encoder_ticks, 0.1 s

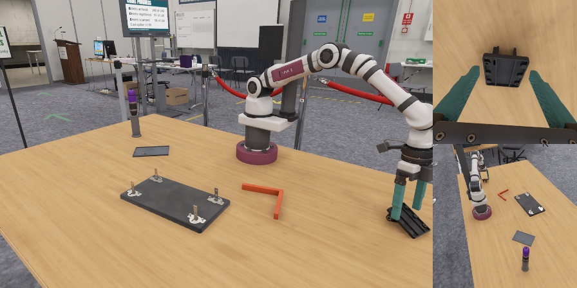R joints -76 60 63 -18 61 -5, 138 529 807, 4 8 -100, -90 43 0, 80. Camera 907 503 1232, -73 -57 -38, -62 79 0
1186,2727,2765,1848,2741,1996,80

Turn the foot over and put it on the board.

1186,2729,2765,1848,2740,1997,80
